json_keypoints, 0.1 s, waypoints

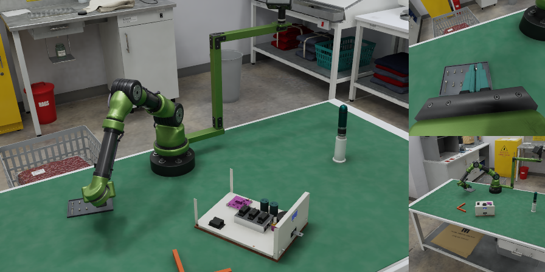R 123 -312 64, -83 21 -52, 22 97 3, 5. Camera 1417 -569 905, -79 40 -46, 47 88 -4
{"arm": {"points": [222.4, -336.9, 126.0, 120.1, -324.2, 63.1, 125.8, -299.6, 64.0]}}

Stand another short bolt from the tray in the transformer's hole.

{"arm": {"points": [240.4, -321.8, 143.7, 141.9, -311.9, 74.6, 147.1, -285.7, 76.1]}}
